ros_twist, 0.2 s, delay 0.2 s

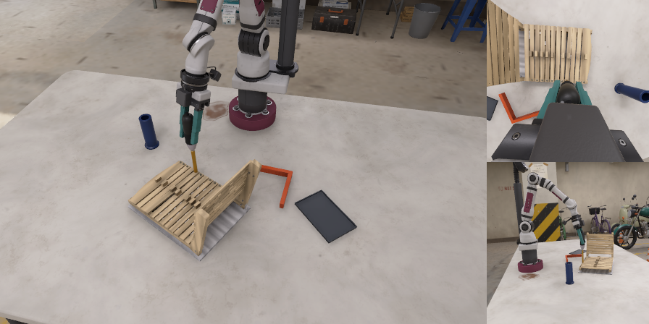R 352 -102 181, 24 -13 -96, -46 -89 1, 31. Camera 993 191 765, -69 -16 -70, -22 98 -1

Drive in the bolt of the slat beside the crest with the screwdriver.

twist: {linear: {x: -0.001, y: 0.001, z: -0.002}, angular: {x: 0.00, y: 0.00, z: 0.00}}
gripper: {position: 0.000}
